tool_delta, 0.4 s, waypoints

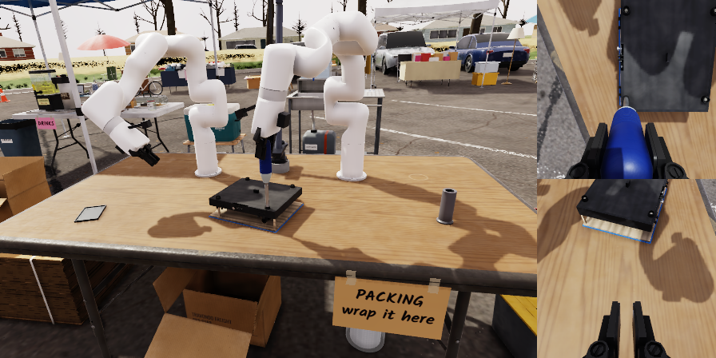R -436 336 1121, 70 71 -12, -18 1 -98, 12. L -23 263 922, -19 98 10, 48 0 88, 36. Camera 524, -2 36 93, 100 5 0

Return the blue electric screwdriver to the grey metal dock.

L505498482499499500464
